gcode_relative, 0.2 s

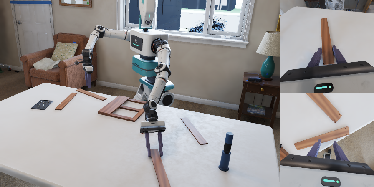R 523 -72 69, 0 0 -100, 0 -100 0, 53. L 457 877 17, 24 71 -67, 95 -32 0, 49. Base. Camera 1023 1778 767, -43 -82 -37, -89 45 3

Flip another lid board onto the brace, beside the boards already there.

T2 G91 G1 X0.0 Y0.0 Z0.0 A0.0 B0.0 C0.0 S28.5
